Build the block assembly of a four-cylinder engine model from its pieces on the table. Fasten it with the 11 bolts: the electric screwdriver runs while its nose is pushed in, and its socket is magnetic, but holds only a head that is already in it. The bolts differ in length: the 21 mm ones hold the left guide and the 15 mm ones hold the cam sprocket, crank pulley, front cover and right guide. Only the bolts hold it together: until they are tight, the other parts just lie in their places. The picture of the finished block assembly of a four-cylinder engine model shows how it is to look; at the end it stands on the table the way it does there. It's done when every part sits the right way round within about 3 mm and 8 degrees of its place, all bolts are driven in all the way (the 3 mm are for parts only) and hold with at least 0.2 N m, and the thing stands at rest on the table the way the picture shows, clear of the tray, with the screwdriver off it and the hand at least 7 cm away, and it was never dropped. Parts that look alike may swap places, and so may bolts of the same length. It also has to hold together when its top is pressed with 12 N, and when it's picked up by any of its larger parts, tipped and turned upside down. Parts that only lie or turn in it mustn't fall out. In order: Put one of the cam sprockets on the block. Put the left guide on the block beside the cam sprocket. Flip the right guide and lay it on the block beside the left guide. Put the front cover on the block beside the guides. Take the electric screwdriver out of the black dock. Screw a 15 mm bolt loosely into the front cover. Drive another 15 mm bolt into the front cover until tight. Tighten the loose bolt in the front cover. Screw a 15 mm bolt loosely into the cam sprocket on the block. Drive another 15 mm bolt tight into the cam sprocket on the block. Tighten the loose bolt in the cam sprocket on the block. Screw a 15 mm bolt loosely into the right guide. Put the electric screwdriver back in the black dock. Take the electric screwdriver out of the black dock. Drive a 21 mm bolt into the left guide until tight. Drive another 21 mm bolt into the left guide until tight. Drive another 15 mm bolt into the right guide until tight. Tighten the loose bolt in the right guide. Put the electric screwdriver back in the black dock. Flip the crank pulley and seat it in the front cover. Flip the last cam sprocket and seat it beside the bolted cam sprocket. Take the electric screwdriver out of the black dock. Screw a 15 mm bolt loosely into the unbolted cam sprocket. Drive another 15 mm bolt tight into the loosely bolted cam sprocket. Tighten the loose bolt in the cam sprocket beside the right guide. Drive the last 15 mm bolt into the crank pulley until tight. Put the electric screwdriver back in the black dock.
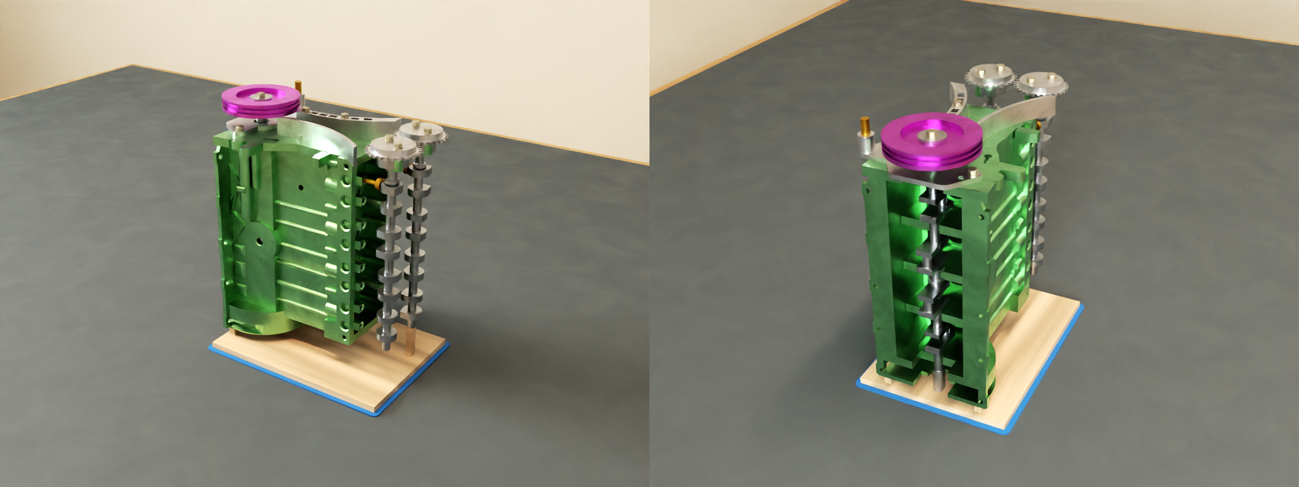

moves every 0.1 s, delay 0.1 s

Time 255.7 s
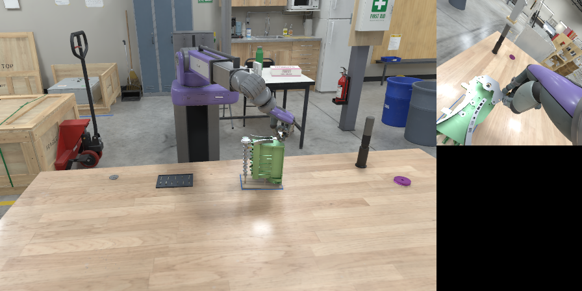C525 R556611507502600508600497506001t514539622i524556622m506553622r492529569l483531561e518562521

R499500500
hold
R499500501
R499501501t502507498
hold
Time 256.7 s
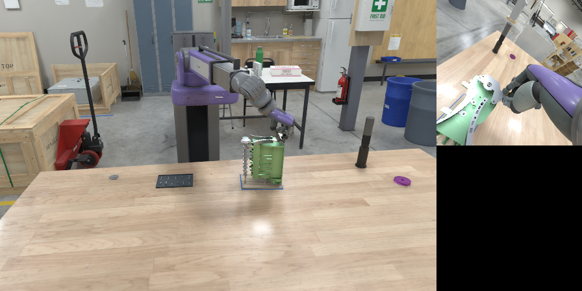C525 R556613507502600508600497506001t515539622i524556622m506553622r492529569l483531561e518564521

hold
hold
hold
hold
Rt500507498
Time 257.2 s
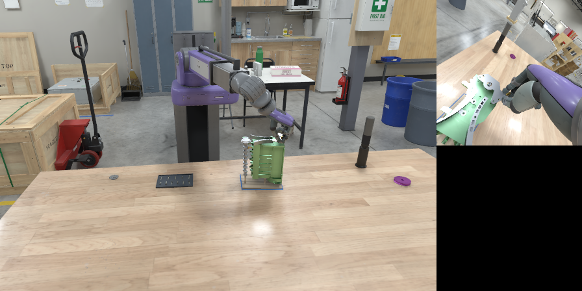C525 R556613507502600508600497506001t515539622i524556622m507553623r492529569l483531561e518564521

hold
Rt500507497i499496499
hold
hold
hold
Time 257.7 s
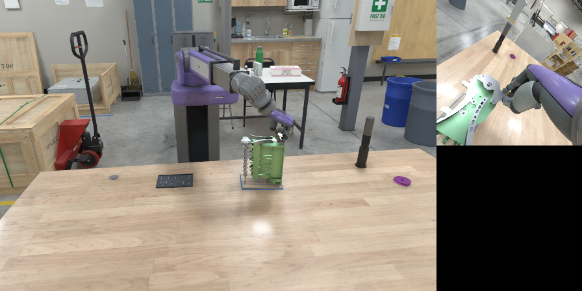C525 R556613507502600508600497506001t515539622i524556622m507553623r492529569l483531561e518564521

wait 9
R499500501499500500500
R499503501497501502500
R500506502495501503500
R500507502495501503500
R499506501
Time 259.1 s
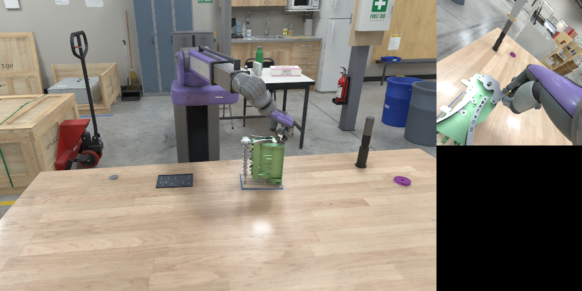C525 R556615507499600504600500505001t515539622i524556622m507553623r492529569l483531561e519565524

R499503500
R499501499
R500500499
R501500501
hold
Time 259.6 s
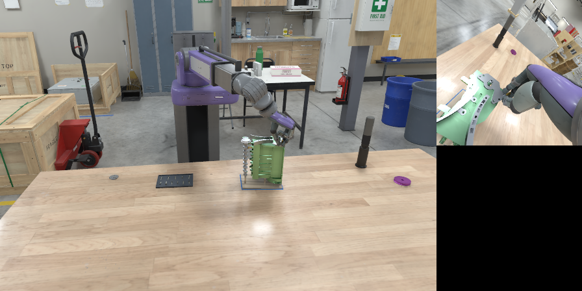C525 R557617507499600502600501505001t515539622i524556622m507553623r492529569l483531561e520565524

R500500504
R499500504
R498499504
R497500503t501507498
R496500503
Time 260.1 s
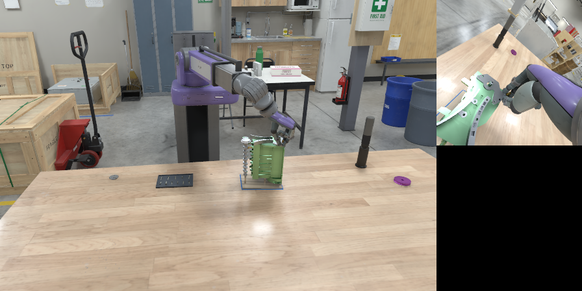C525 R557617508499600502600501505001t514539622i524556622m507554623r492529569l483531561e520566525

R495500502
hold
R496500500
R497500499
R498500498t501506498
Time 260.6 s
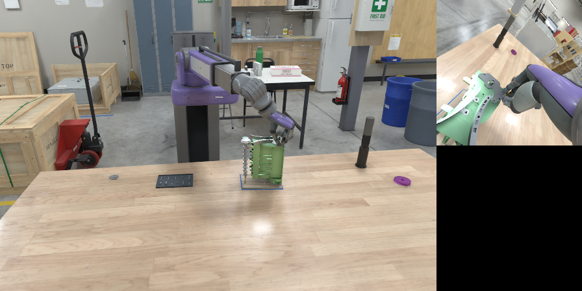C525 R556617508499600502600501505001t515540622i524557622m507554623r492529569l483531561e519566525

R499500498
R501500498
hold
R501500501
R501500502
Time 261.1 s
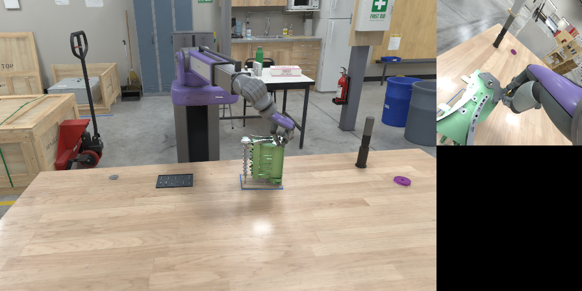C525 R556617507499600502600501505001t515539622i524557622m507554623r492529569l483531561e519566524

R501500503
R499500503
R498499503
hold
hold
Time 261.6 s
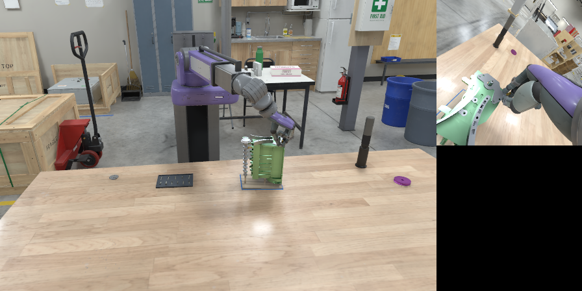C525 R556617508499600502600501505001t514539622i524556622m507554623r492529569l483531561e519566525

hold
R498499500
hold
hold
hold
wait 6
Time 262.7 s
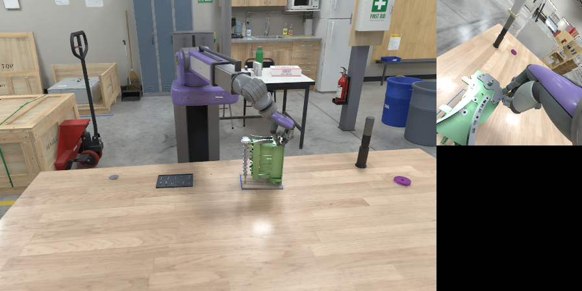C525 R556617507499600502600501505001t514539622i524556622m507554623r492529569l483531561e519566525

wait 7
Ri500496499
hold
hold
hold
Rt501504498i499498499r500500499
Rt500501500i500499500m500499500r500500499
Rt500499500i500501500m500501500r499500500l499500500
Rr499500500l499500500
Rt500499500i500501500m500502500r500500499l501500500
Rt500499500i500501500m500502500r501500500l501500500
Rt500496500i500504501m500505500
R499499501t500495500i500506501m500508500r500501503l500500504
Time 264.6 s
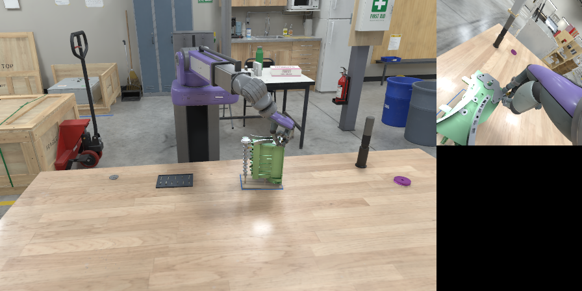C525 R556617507499600502600501505005t514537622i525559622m507556623r492529569l483531560e519566525

Rt500497500i499504501m500508500r499501506l500500505
R499499501i499501500m500503500r499501506l500500505
Ri499499500r500501503l500500504
Rr500501503l500500504
Rm500499500l500501502
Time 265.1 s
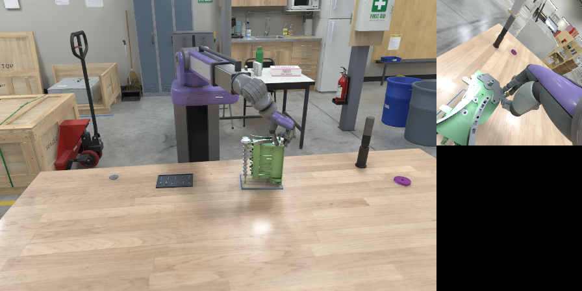C525 R556617508499600502600501505014t514533622i524562623m507563623r491531577l482531568e519566525

Rl500501502
Rl500501502
Rl500501502
Rl500501502
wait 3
R499497501
R499493501
R499488501
R499483500
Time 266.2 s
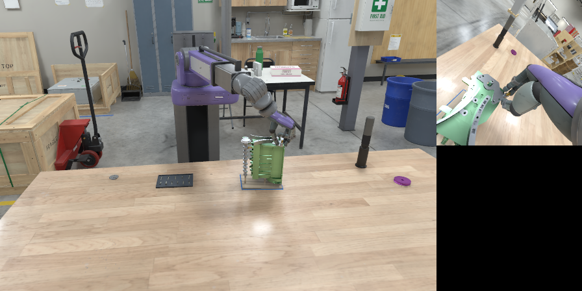C525 R556616508499600502600501505014t514533622i524562623m506562623r491531578l482532570e519564525

R499480500
R499480500
R498483501
R498490501
hold
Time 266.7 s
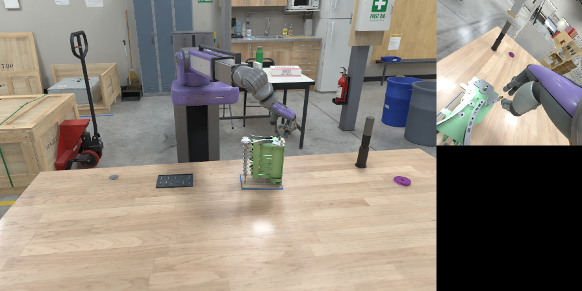C525 R556608508499600502600501505014t514533622i524562623m506562623r491531578l482532570e519558525

hold
hold
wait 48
R499497501
R499493501
R499488501
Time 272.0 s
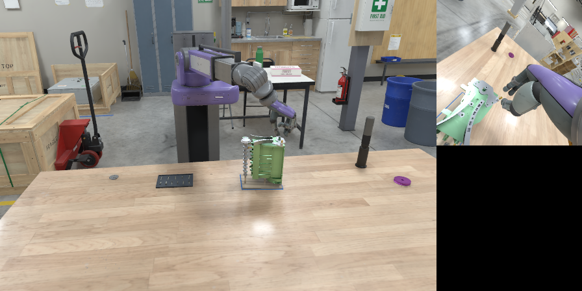C525 R556607508499600502600501505014t514533622i524562623m506562623r491531578l482532570e519557525

R499484501
R499483501
R499489501
hold
hold
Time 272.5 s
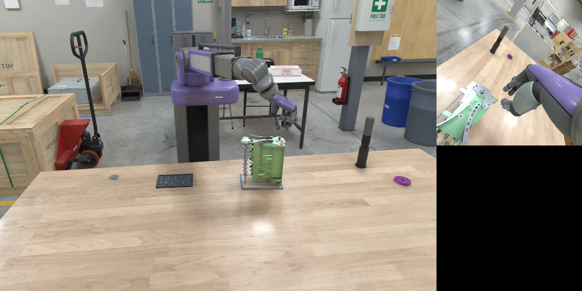C525 R556601508499600502600501505014t514533622i524562623m506562623r491531578l482532570e519552525

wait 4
B500504500
B500516500
B501532500
B501543500
B501547500
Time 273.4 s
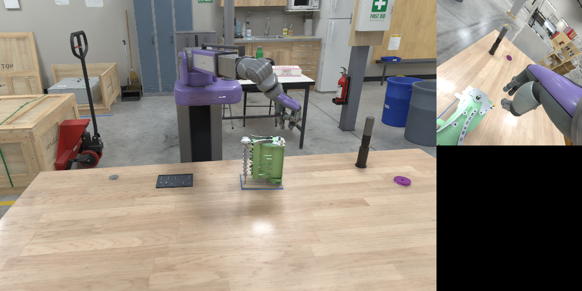C525 R565601509499600502600501505014t514533622i524562623m506562623r491531578l482532570e531552526

B501542500
B501529500
B500513500
hold
hold
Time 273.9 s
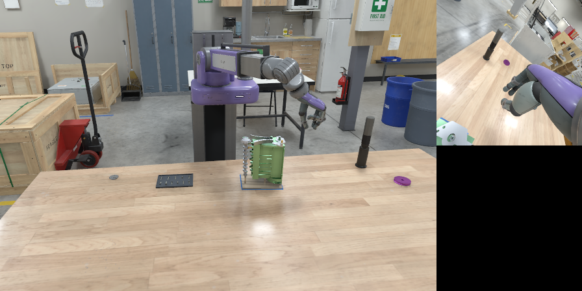C525 R581601510498600502600501505014t514533622i524562623m506562623r491531578l482532570e544552527

hold
hold
hold
hold
hold
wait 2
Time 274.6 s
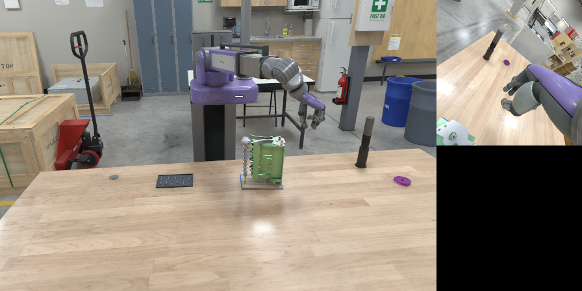C525 R581601510499600502600501505014t514533622i524562623m506562623r491531578l482532570e544552527

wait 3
Rt501500500
Rt509503500i500503500m500501500
Rt532515495i500511499m500508500r499503506l499501503
Rt546532483i500518494m499518498r497516520l496507510
Rt541546468i500522488m499523495r495539530l491521520
Rt519548462m498520495r495548524l488535522
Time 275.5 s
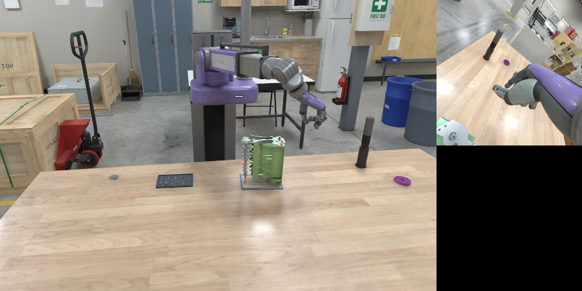C525 R581601510499600502600501505002t563562607i524580618m506579621r488548599l479540581e544552527

Rt502534471m499510496r497534512l489535515
Rt496516487i500503496m499507497r500517503l492522505
Rt496505497m500504498r501509500l496510501
Rt498501501l499504500
Rt499501500
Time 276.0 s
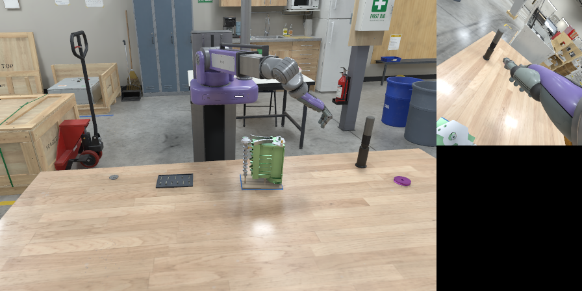C525 R581601510499600502600501505000t565595580i524588609m505593616r486586610l467575596e544552527

Rr500501500
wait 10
R504498504498500501500
R514495511495501504500
R526493519491501507500
R535492526488502510500
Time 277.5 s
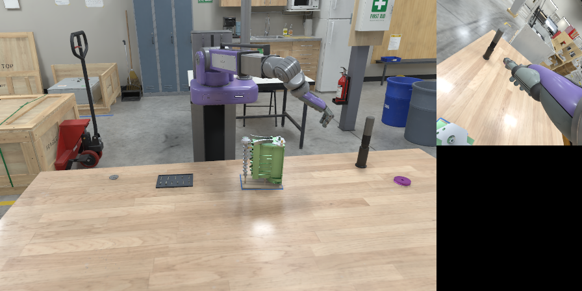C525 R585600512495600498600505504000t565596580i524588609m505593616r486587610l467576596e551550533

R540491530486504510500
R543490532485505509500
R544490533484506507500
R544491532483507506500
R544492530483508504500
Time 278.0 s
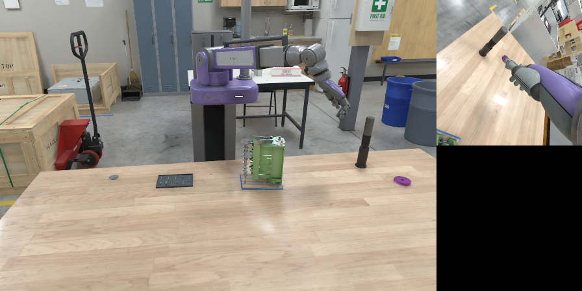C525 R605596526478594475598521492000t565596580i524588609m505593616r486587610l467576596e575545559

R546494528483508502500
R546496528483508501500
R545498528482507500500
R543500527483506499500
R544502526483505498500
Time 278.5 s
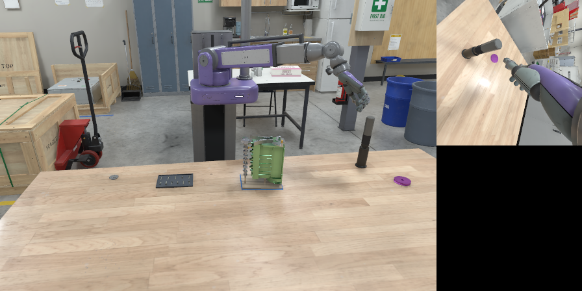C525 R628594539469583453594519472000t565596580i524588609m505593616r486587610l467576596e597548583

R543503525483504498500
R542507524482503498500
R541511523482502499500
R538516522483501499500
R537521521482501500500
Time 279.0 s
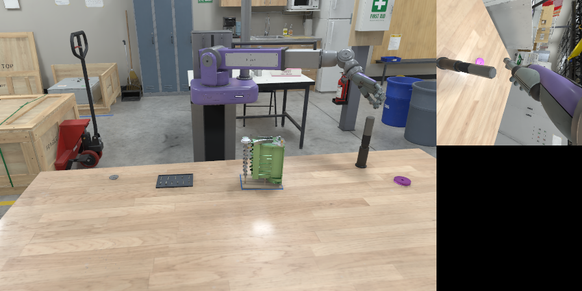C525 R650597550467566432592507462000t565596580i524588609m505593616r486587610l467576596e617561603

R536527521482500500500
R532533519482500501500
R523538516483499502500
R514540512485499503500
R507539507488500503500
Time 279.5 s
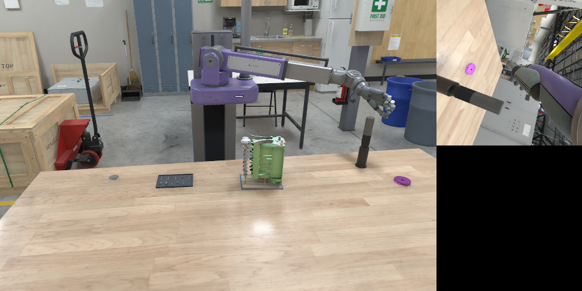C525 R665610558466545417592498461000t565596580i524588609m505593616r486587610l467576596e631581615

R503530503491500502500
R500516500
hold
hold
R499499500
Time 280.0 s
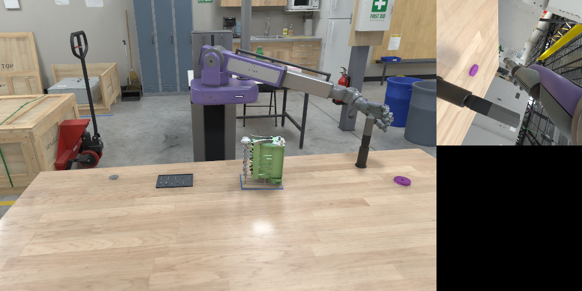C525 R667622560465533412592495462000t565596580i524588609m505593616r486587610l467576596e634597618

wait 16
R499499499
R495502493500497500500
R489505485500494500500
R485507480500492500500
R485507479500491500500
